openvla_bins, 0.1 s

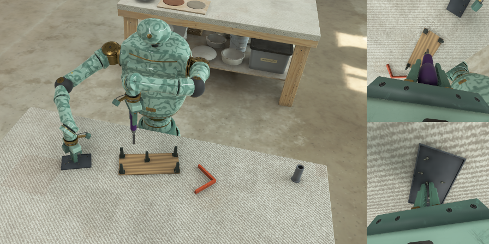R -557 190 1925, -7 76 65, 64 53 -55, 8. L -232 -10 1740, -8 76 64, -39 -62 69, 35. Base. Camera 1441, 7 -76 -65

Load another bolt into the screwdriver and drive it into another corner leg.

128 128 128 128 128 128 1 128 128 128 128 128 128 58 128 128 128
